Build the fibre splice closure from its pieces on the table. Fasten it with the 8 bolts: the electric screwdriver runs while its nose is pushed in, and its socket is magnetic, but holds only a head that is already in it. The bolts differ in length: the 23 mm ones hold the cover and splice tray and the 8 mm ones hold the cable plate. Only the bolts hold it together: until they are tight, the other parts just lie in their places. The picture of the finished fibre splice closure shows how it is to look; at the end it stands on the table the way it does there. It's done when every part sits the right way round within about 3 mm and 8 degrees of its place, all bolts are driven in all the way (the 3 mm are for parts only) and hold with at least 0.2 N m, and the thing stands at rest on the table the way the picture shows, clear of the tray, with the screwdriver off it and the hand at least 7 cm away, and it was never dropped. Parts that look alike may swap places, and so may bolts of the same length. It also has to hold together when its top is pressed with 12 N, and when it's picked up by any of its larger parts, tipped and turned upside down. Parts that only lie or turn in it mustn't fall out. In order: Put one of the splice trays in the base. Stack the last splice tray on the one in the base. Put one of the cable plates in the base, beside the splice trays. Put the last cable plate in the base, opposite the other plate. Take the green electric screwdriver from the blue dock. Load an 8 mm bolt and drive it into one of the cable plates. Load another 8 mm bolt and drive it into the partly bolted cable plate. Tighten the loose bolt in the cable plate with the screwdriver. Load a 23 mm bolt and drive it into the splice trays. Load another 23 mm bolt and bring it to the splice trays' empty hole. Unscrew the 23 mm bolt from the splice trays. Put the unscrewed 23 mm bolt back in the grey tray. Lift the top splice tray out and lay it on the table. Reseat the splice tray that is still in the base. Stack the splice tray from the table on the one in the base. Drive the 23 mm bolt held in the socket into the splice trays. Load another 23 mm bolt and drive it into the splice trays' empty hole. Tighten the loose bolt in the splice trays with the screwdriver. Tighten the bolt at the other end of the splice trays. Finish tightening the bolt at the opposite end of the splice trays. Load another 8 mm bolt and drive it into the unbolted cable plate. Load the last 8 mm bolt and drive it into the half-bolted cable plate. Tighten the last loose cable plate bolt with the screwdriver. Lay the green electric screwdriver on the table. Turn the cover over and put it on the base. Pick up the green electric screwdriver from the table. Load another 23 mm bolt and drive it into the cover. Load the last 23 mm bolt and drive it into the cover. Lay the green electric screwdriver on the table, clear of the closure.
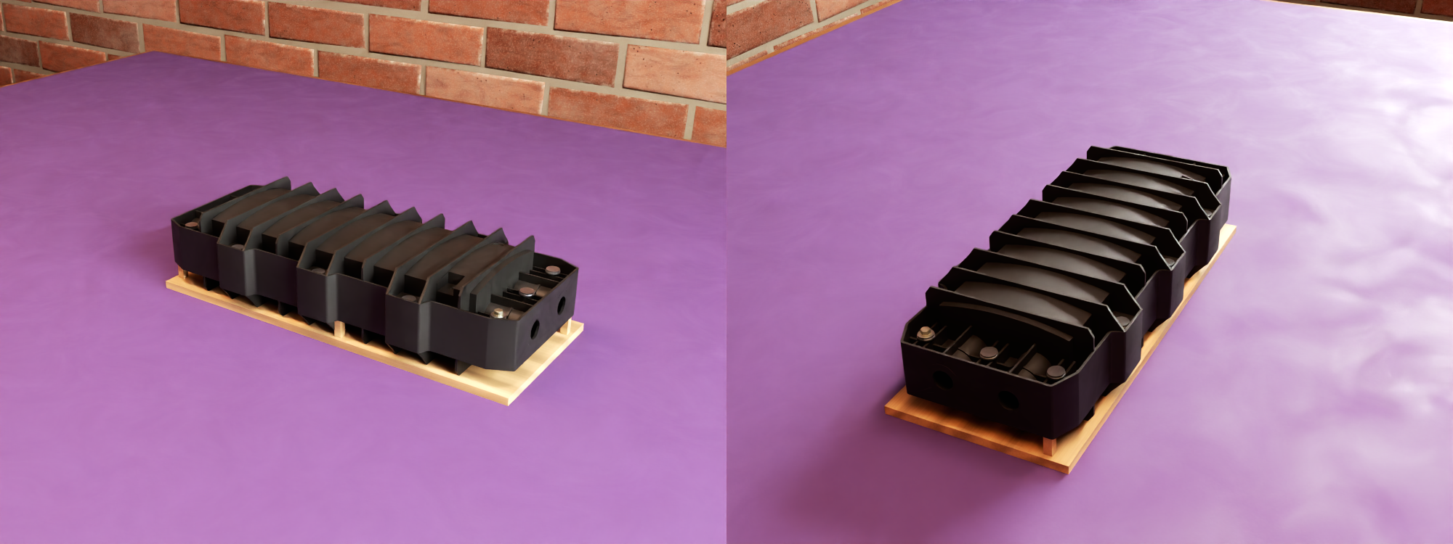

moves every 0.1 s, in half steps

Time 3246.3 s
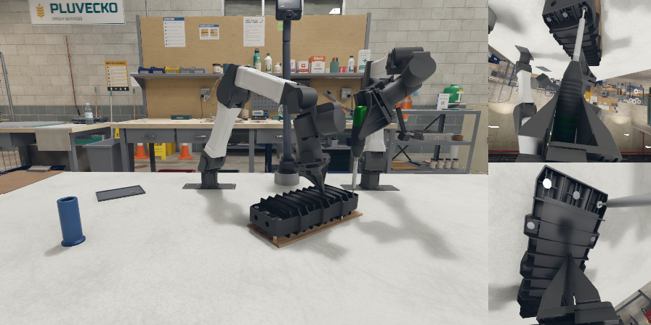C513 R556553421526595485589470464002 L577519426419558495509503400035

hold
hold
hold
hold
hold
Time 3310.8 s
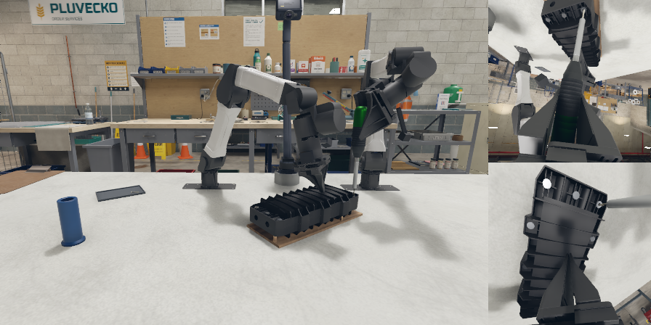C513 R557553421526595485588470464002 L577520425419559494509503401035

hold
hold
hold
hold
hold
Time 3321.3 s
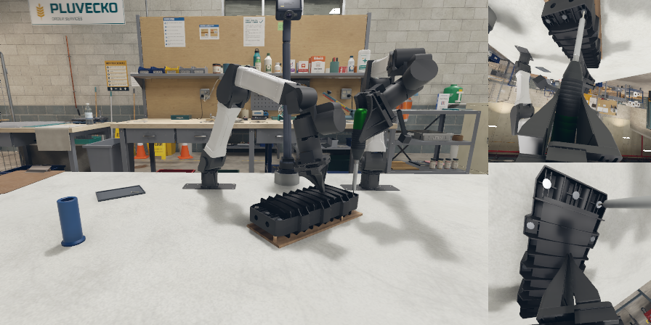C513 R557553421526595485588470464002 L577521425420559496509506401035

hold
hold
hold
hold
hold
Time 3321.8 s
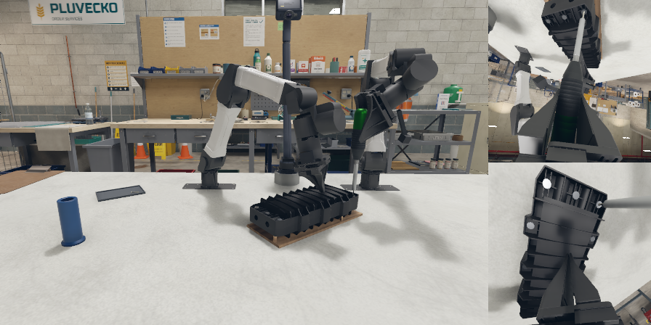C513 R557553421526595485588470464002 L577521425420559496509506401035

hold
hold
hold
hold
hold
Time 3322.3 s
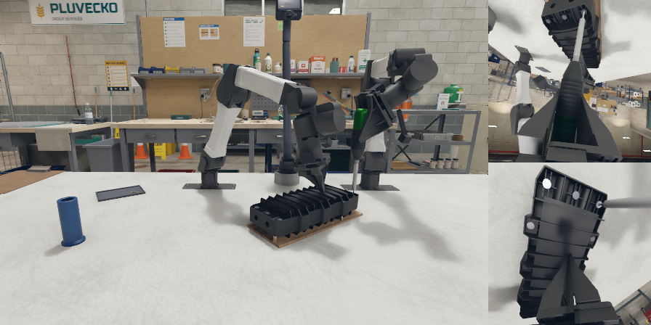C513 R557553421526595485588470464002 L577521425420559496509506401035

hold
hold
hold
hold
hold
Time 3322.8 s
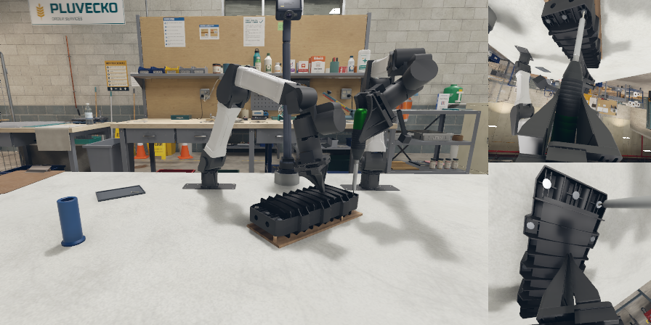C513 R557553421526595485588470464002 L577521425420559496509506401035

hold
hold
hold
hold
hold
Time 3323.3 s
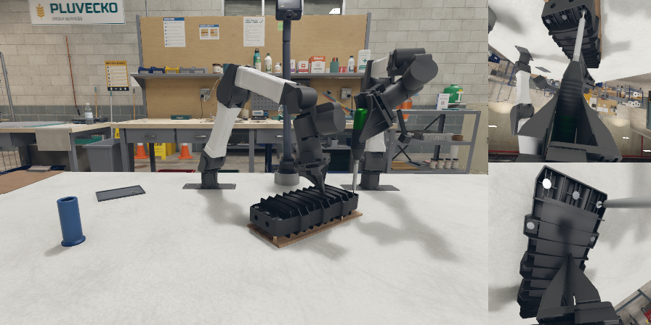C513 R557553421526595485588470464002 L577521425420559496509506401035

hold
hold
hold
hold
hold
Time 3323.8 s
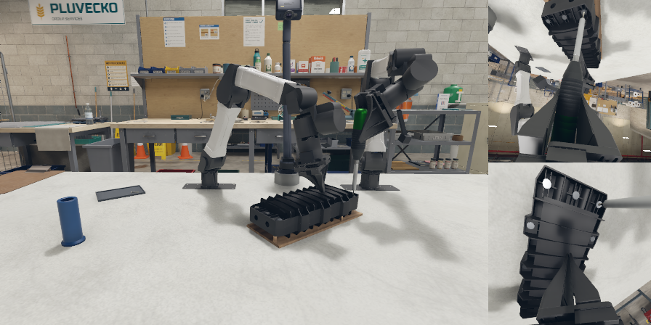C513 R557553421526595485588470464002 L577521425420559496509506401035

hold
hold
hold
hold
hold
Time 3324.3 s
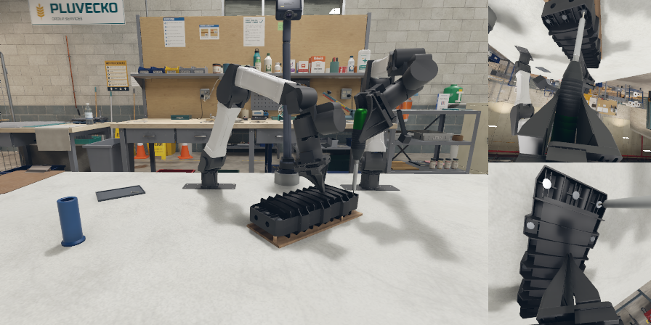C513 R557553421526595485588470464002 L577521425420559496509506401035

hold
hold
hold
hold
hold
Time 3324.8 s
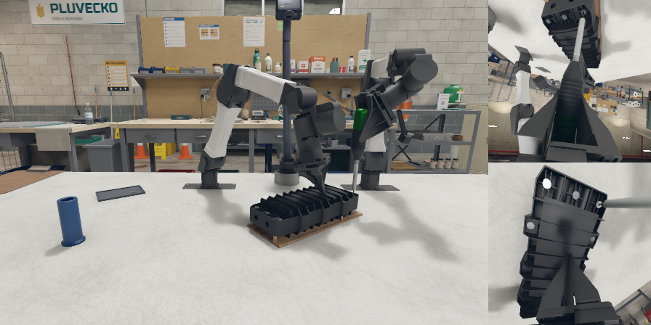C513 R557553421526595485588470464002 L577521425420559496509506401035

hold
hold
hold
hold
hold
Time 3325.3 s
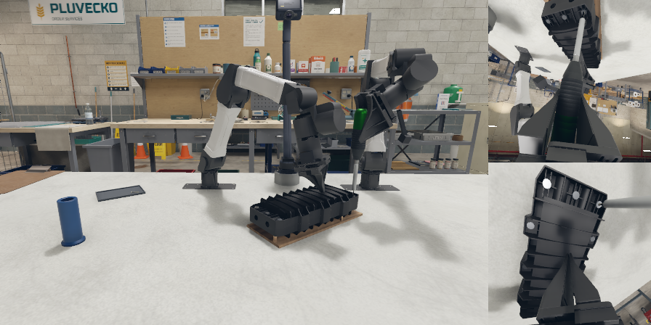C513 R557553421526595485588470464002 L577521425420559496509506401035

hold
hold
hold
hold
hold
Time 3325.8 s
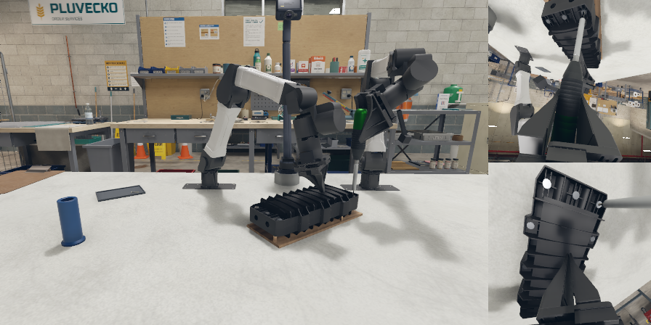C513 R557553421526595485588470464002 L577521425420559496509506401035

hold
L490486496
L490480496490502508500
L490478496484502508500
L490480494
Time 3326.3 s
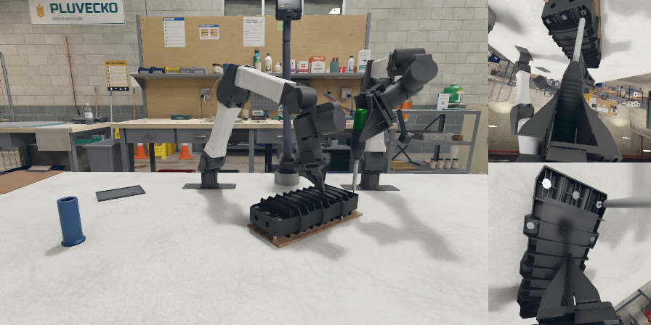C513 R557553421526595485588470464002 L577521425420559496509506401035

L490484494
L488486494484502508500
L488488496
L488486498
L488484498
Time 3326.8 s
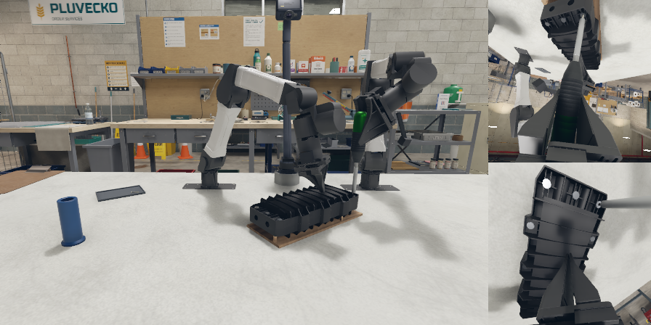C513 R557553421526595485588470464002 L576523425420559496509505401035

hold
hold
hold
hold
hold
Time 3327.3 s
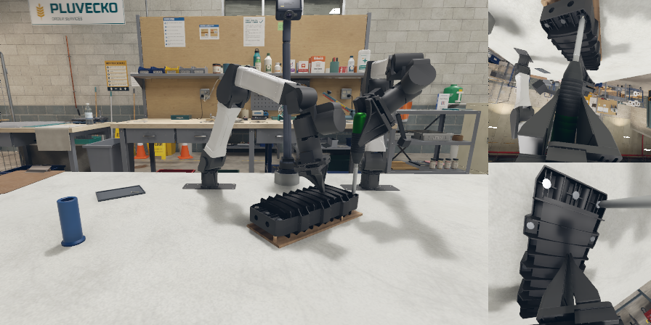C513 R557553421526595485588470464002 L576524425420559495509505401035

hold
hold
hold
hold
hold
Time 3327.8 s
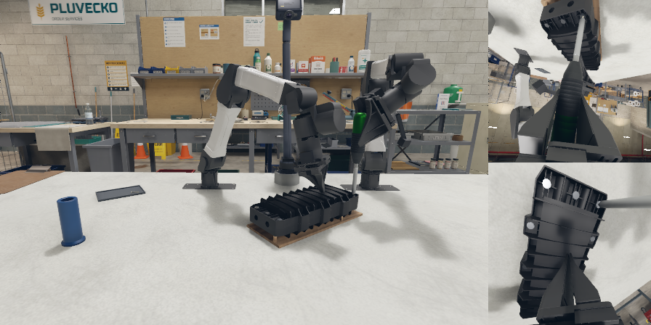C513 R557553421526595485588470464002 L576524425420559495509505401035

hold
hold
hold
hold
hold
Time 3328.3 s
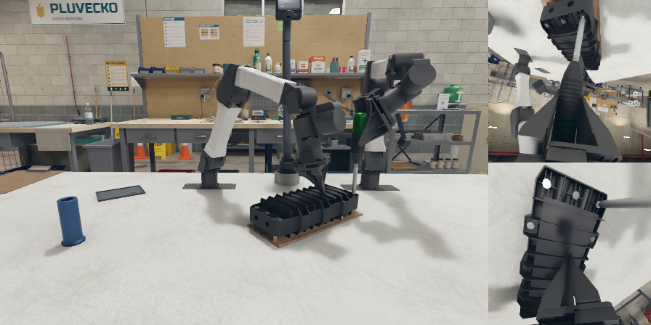C513 R557553421526595485588470464002 L576524425420559495509505401035

hold
hold
hold
hold
hold
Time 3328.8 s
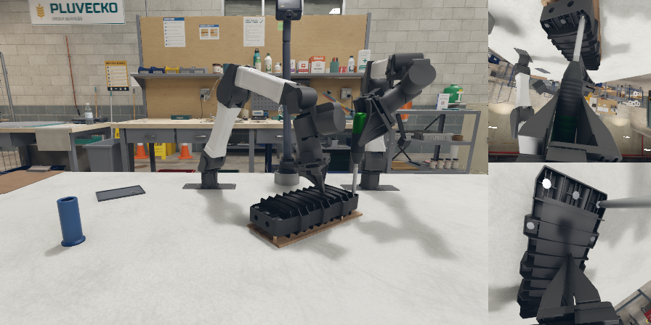C513 R557553421526595485588470464002 L576524425420559495509505401035

hold
hold
hold
hold
hold
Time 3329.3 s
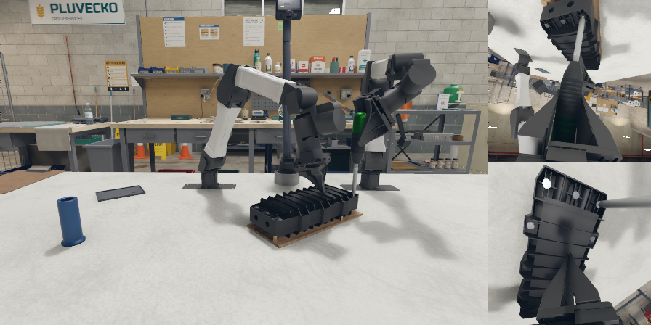C513 R557553421526595485588470464002 L576524425420559495509505401035

hold
hold
hold
hold
hold
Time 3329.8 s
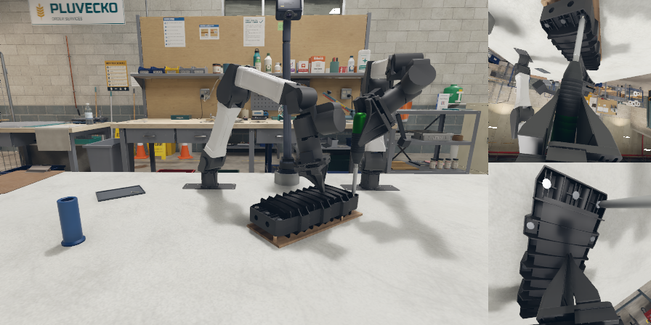C513 R557553421526595485588470464002 L576524425420559495509505401035

hold
hold
hold
hold
hold
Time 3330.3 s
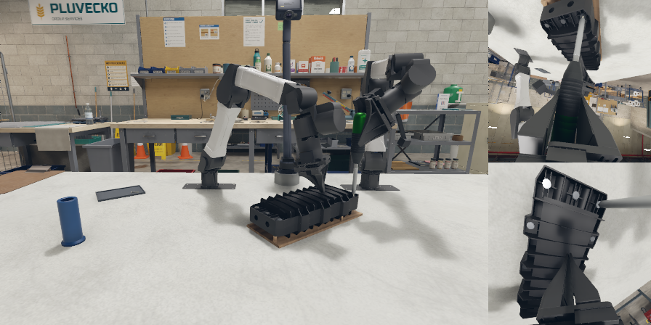C513 R557553421526595485588470464002 L576524425420559495509505401035

hold
hold
hold
hold
hold
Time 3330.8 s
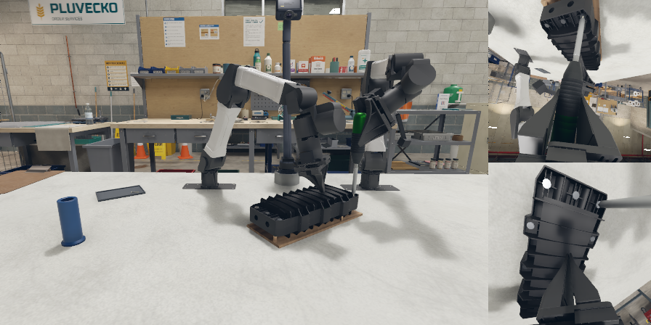C513 R557553421526595485588470464002 L576524425420559495509505401035

hold
hold
hold
hold
hold
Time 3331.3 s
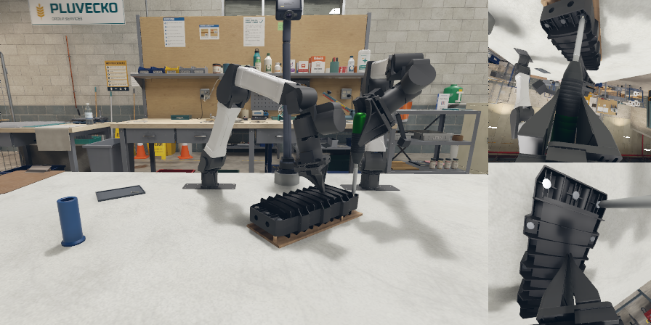C513 R557553421526595485588470464002 L576524425420559495509505401035

hold
hold
hold
hold
hold
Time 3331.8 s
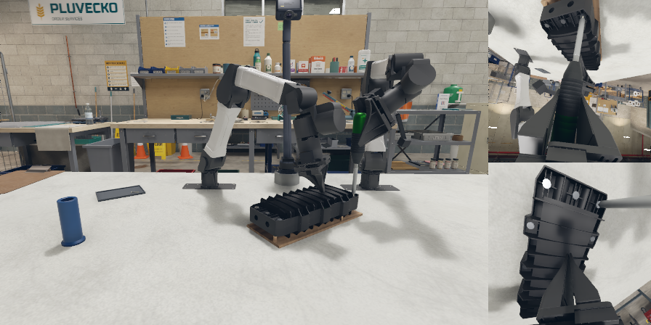C513 R557553421526595485588470464002 L576524425420559495509505401035

hold
hold
hold
hold
hold
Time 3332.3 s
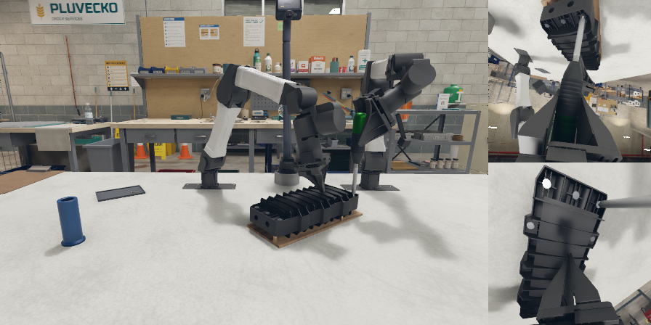C513 R557553421526595485588470464002 L576524425420559495509505401035

hold
hold
hold
hold
hold
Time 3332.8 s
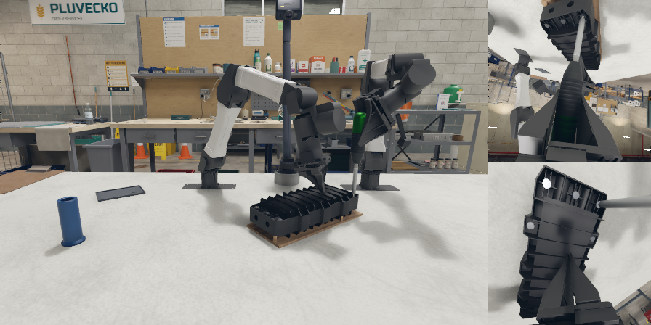C513 R557553421526595485588470464002 L576524425420559495509505401035

hold
hold
hold
hold
hold
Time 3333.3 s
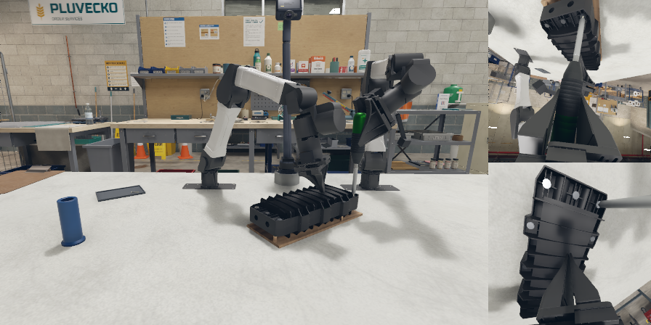C513 R557553421526595485588470464002 L576524425420559495509505401035

hold
hold
hold
hold
hold
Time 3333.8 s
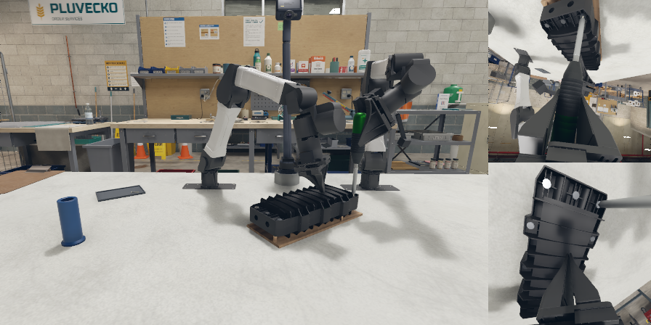C513 R557553421526595485588470464002 L576524425420559495509505401035

L488476496488502508500
hold
hold
hold
hold
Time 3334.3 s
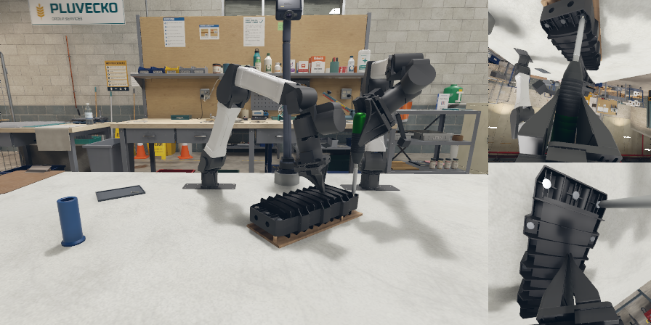C513 R557553421526595485588470464002 L576524425420559495509505401035

hold
hold
hold
hold
hold
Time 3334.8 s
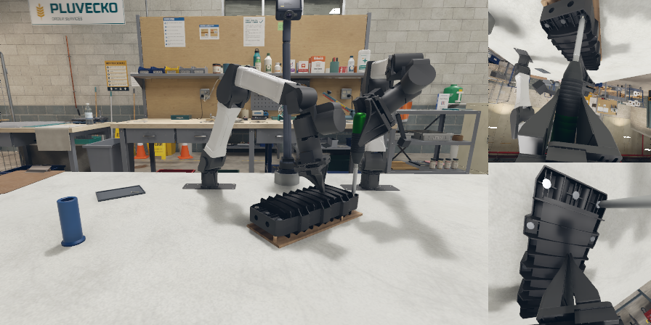C513 R557553421526595485588470464002 L576524425420559495509505401035

hold
hold
hold
hold
hold
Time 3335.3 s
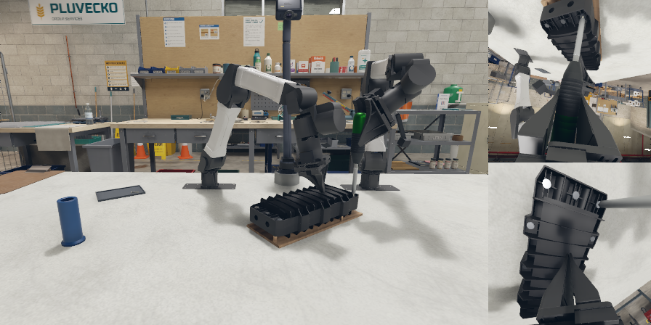C513 R557553421526595485588470464002 L576524425420559495509505401035

hold
hold
hold
hold
hold
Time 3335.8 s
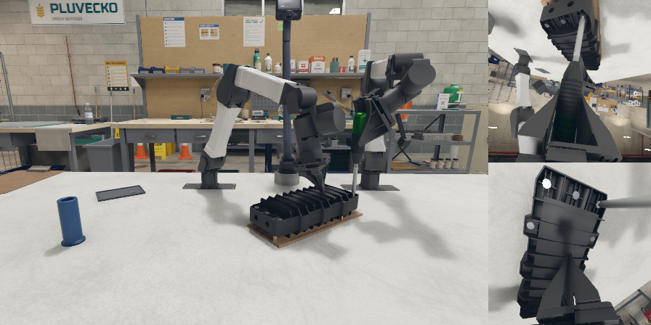C513 R557553421526595485588470464002 L576524425420559495509504401035

hold
hold
hold
hold
hold
